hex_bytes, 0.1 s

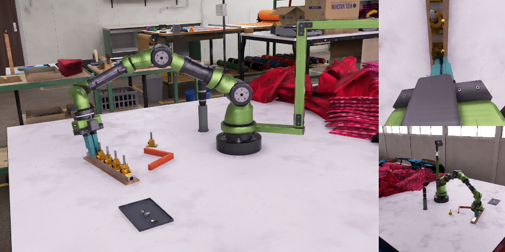R -360 496 1397, 17 98 -15, -67 0 -74, 8. Camera 540, -1 29 96, 100 4 0

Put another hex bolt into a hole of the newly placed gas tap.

800800800800800800C07
